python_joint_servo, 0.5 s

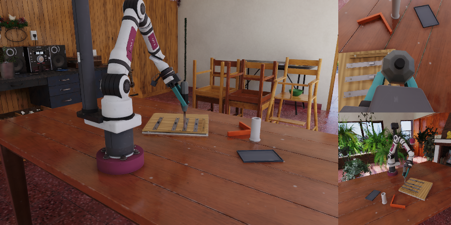R joints -19 27 111 -61 59 105, 398 -4 152, 19 -52 -84, -94 -34 0, 34. Camera -596 -710 457, 75 60 -28, 63 -78 -1
arm.servo_j([-0.330, 0.471, 1.943, -1.063, 1.037, 1.836])
arm.gripper.move(0.034)

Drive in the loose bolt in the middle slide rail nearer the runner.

arm.servo_j([-0.329, 0.480, 1.952, -1.068, 1.017, 1.860])
arm.gripper.move(0.020)
